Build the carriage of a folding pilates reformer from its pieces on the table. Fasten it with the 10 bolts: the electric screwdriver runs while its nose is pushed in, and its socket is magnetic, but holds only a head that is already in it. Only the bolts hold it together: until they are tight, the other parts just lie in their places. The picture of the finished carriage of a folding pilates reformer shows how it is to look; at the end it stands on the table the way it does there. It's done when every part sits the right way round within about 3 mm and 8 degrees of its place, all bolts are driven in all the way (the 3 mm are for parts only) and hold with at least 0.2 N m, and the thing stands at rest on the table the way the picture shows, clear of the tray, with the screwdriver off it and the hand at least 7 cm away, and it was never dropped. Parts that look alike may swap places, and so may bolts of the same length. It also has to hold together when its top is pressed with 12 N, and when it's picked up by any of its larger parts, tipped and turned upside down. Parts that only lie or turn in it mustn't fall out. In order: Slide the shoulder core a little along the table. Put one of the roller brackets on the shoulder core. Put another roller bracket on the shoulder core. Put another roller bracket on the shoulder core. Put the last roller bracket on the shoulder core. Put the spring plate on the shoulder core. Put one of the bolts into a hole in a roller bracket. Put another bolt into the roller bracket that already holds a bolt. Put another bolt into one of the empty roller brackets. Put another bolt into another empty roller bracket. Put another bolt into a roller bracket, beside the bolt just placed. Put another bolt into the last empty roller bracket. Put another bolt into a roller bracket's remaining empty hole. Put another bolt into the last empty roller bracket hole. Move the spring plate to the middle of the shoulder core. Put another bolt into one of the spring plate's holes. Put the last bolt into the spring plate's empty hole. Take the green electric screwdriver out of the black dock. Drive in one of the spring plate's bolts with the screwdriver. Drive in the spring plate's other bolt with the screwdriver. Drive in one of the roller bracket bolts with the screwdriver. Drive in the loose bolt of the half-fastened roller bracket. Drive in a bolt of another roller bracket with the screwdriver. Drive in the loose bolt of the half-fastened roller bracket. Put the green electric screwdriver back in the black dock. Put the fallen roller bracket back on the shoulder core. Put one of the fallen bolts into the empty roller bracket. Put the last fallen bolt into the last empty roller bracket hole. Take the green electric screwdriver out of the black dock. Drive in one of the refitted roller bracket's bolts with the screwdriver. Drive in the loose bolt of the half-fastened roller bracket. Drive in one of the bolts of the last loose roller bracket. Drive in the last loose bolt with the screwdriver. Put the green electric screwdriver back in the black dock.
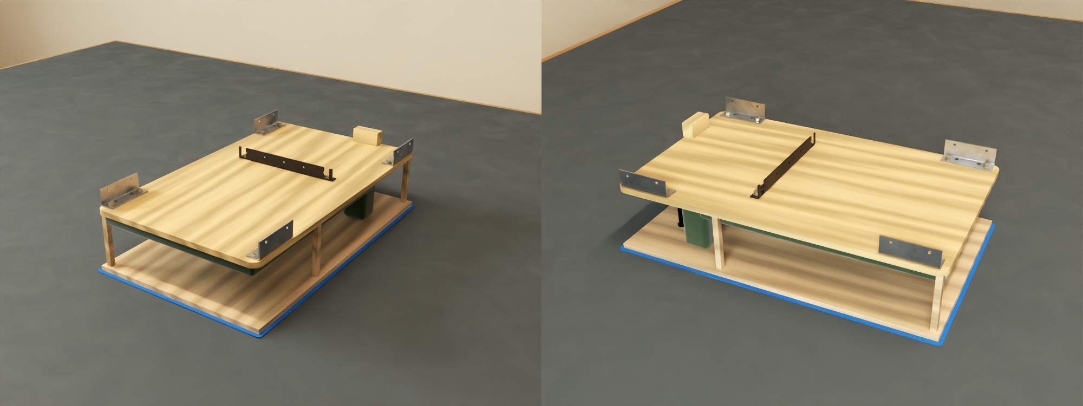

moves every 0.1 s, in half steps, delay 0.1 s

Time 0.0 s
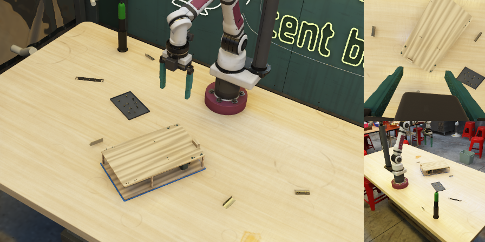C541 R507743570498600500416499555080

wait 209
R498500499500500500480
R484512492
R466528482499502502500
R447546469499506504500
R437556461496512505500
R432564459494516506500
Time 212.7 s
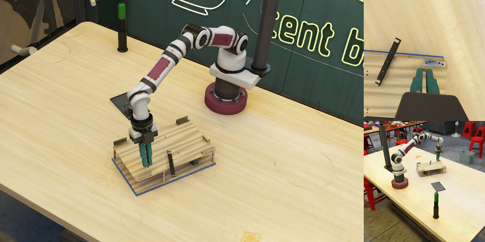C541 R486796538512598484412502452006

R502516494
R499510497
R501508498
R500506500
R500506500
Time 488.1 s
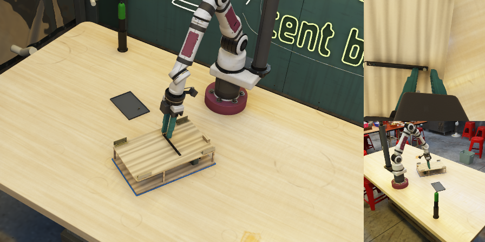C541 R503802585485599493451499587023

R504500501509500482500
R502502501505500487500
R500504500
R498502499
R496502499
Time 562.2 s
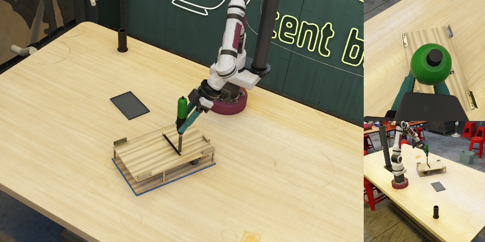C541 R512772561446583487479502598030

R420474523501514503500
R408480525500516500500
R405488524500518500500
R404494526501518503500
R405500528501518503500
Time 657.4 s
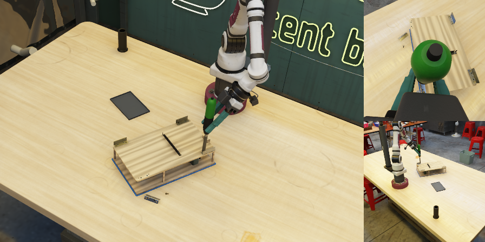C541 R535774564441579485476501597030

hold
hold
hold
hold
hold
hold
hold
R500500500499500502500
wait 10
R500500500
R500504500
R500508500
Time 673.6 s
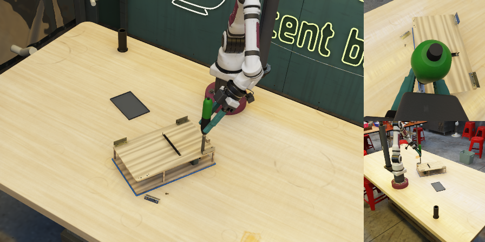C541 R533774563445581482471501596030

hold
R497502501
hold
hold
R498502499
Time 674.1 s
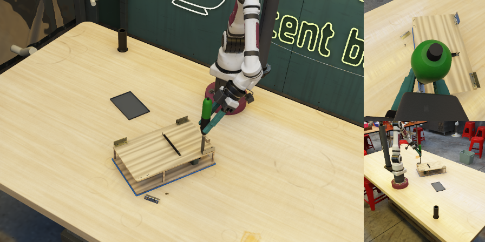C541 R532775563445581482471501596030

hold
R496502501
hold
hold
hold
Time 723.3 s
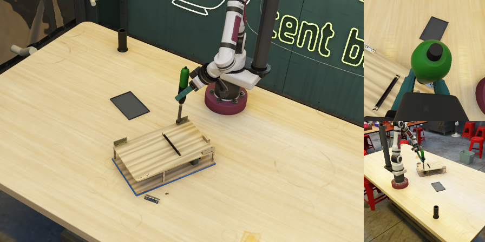C541 R515773600449580531558506581030

R500504500
hold
R500500500
hold
hold
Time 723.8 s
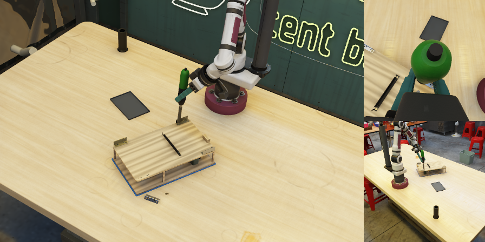C541 R515775600448580531558506581030

hold
hold
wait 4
R500500500
R500506500
R500508500
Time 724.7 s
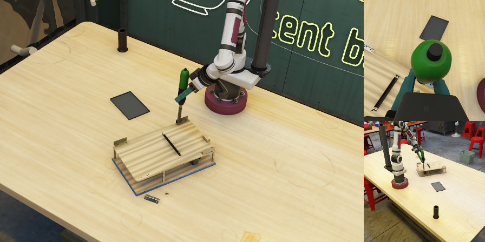C541 R515775600448580531558506581030

R500506500
R498504499501500498500
R496504499502502494500
R492502497503504492500
R492500497503506492500
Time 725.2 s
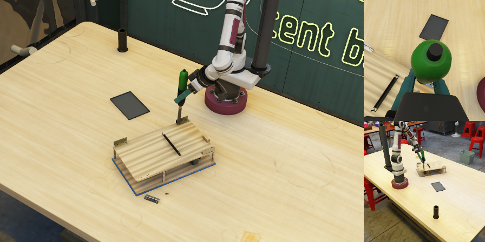C541 R514775600451581532559504581030

R494502498502504494500
R496506499
R498508499
R500506500
hold
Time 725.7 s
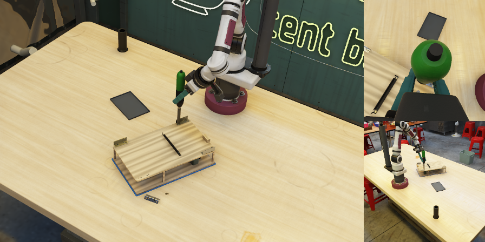C541 R513776599454582534561501579030

hold
hold
hold
hold
hold
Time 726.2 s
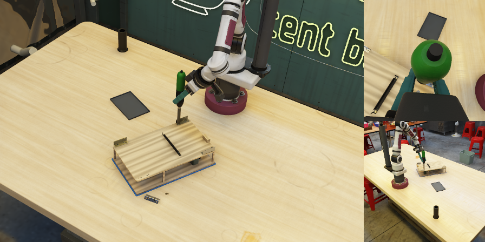C541 R513776599454582534561501579030

hold
hold
hold
hold
hold
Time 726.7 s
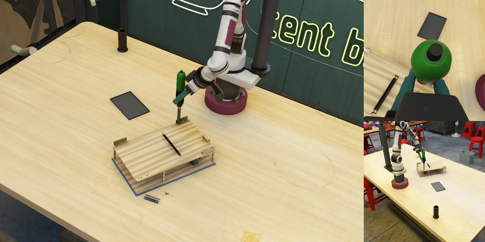C541 R513776599454582534561501579030

R500504500
R500506500
hold
hold
hold
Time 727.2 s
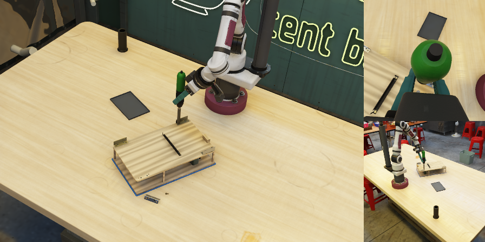C541 R513776599454582534561501579030

hold
hold
R500504500
hold
hold
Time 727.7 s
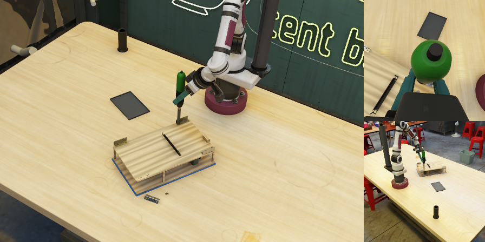C541 R513776599454582534561501579030

R500504500
hold
R500506500
hold
hold
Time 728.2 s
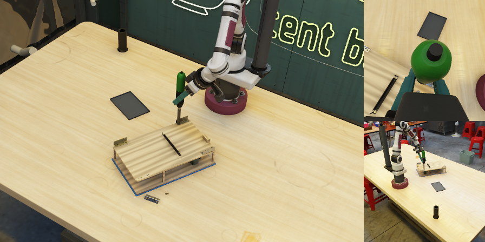C541 R513777599454582534561501579030

hold
hold
hold
hold
hold
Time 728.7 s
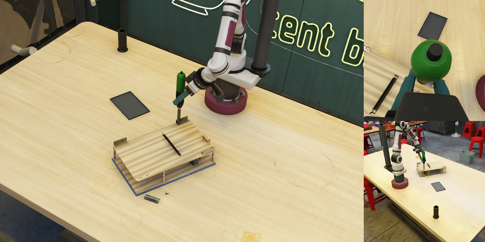C541 R513777599454582534560501580030

R500506500
hold
hold
hold
hold
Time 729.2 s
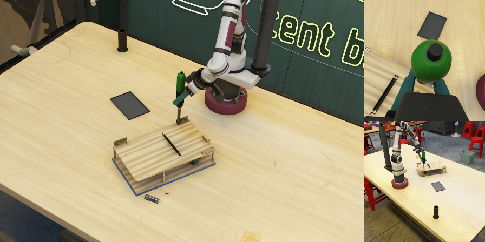C541 R513777599454582534561501579030

hold
hold
hold
hold
hold
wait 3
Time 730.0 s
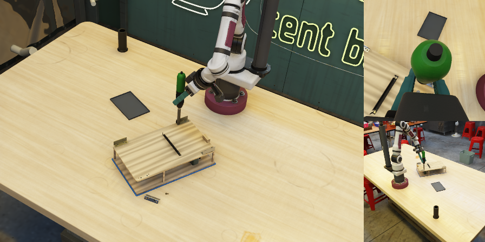C541 R513777599454582534561501579030

hold
hold
hold
hold
hold
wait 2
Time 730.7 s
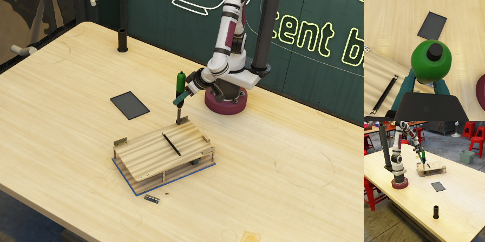C541 R513777599454582534561501579030

R500502500
R500498500
R500492500
R500490500
R500490500
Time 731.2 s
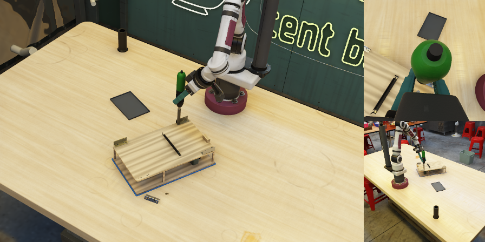C541 R513776599454582534561501579030

R500490500
R500494500
hold
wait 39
R499496502
R497484514496504501500
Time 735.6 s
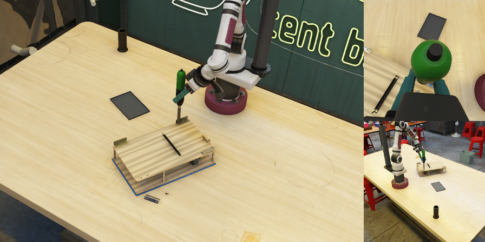C541 R513775600454582534561501579030

R493472532493508502500
R481466559494516504500
R468466584498522506500
R465470594497526503500
R464474597497528503500
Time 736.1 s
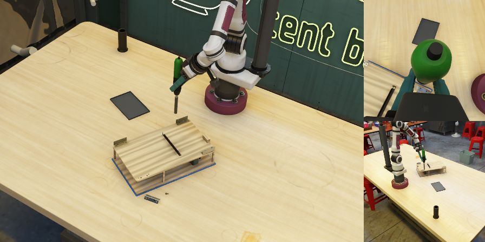C541 R510769610457584533568507573030

R462478597499528502500
R462480597502528501500
R462482597504530499500
R462484597504530499500
R460486596505530498500
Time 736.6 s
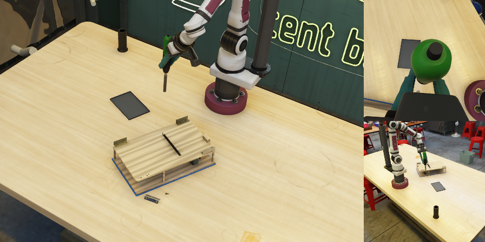C541 R500764635466585540584508554030

R458488595505530498500
R456492595506530496500
R456492595506528496500
R456492595506526496500
R454494594505524498500
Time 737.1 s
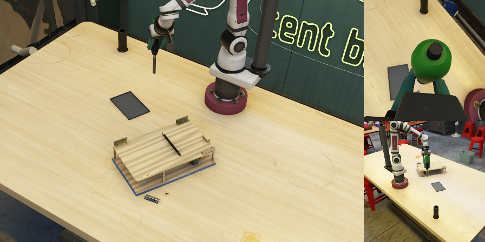C541 R489761659483586549595503530030

R454496594505520498500
R454496594505518498500
R454496594505516498500
R454496594503514497500
R456498595503510499500
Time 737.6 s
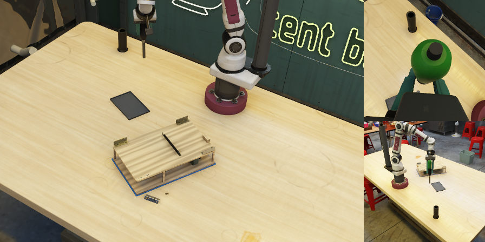C541 R477761683496585553599498511030

R456500595504508499500
R456500595506506500500
R456502595504504499500
R458502595504504501500
R458502595506504502500
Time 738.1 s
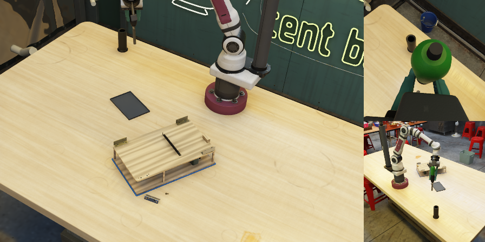C541 R465761707502584554600496504030

R459502594507504505500
R460506594506504506500
R464508591506506508500
R466510585506508508500
R476518563504506506500
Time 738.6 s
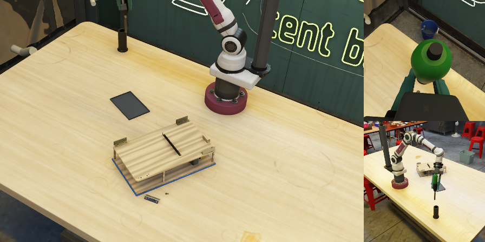C541 R455763731502583556600499498030

R484526539504504501500
R491528518
R495530507
R499536502
R498544499
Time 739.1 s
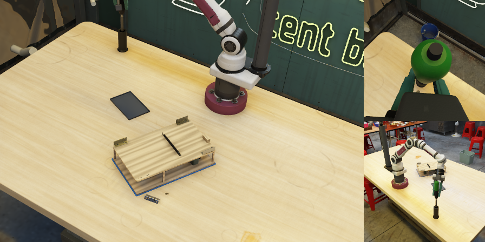C541 R451770740503582558600500495030

R501550498
R501554498
R501552498
R500544500
R500534500
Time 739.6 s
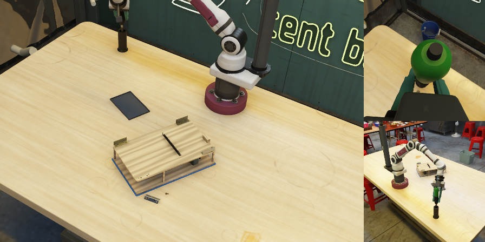C541 R451783740503581558600500495030

R501522498
R501512498
hold
hold
hold
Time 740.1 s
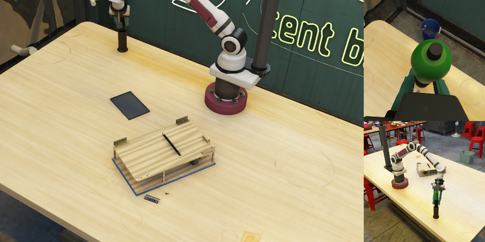C541 R451789740503582558600501495030

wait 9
R500500500
R500502500
R499504502
R499508502
R500510500
R500510500
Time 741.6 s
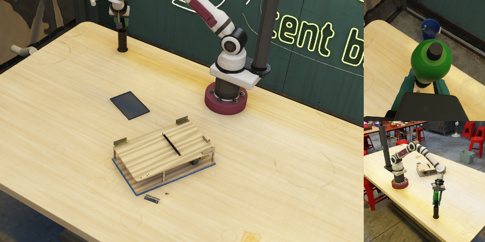C541 R451790741503582558600501495030

R500508500
R502506501
hold
hold
R500500500
